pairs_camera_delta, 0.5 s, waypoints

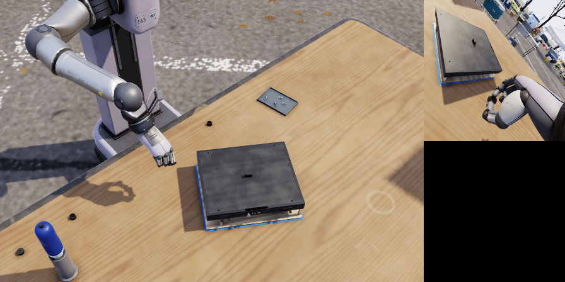R -124 49 1146, 2 57 82, 65 61 -44, 6, tips 14 25 90, 15 51 91, 6 37 59, -8 34 52. Base. Camera 1788, 1 -64 -77

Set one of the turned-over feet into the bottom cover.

position x=+95 y=-25 z=+48 rotation rx=+0.6 ry=-0.3 rz=-0.6 grip=-1 thumb thumb_x=+0 thumb_y=+1 thumb_z=+0 index index_x=+0 index_y=-2 index_z=-1 middle middle_x=+0 middle_y=+0 middle_z=+0 ring ring_x=+0 ring_y=+0 ring_z=-1 | base forward=+0 left=+0 turn_left=+0.0
